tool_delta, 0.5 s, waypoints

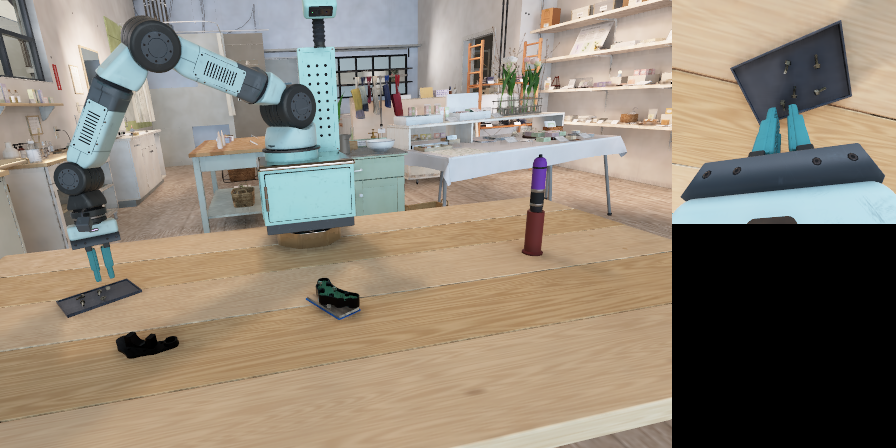R -554 353 854, 6 99 -8, -82 0 -58, 16. Camera 392, -2 29 96, 100 6 0

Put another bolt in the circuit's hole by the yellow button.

R526500518
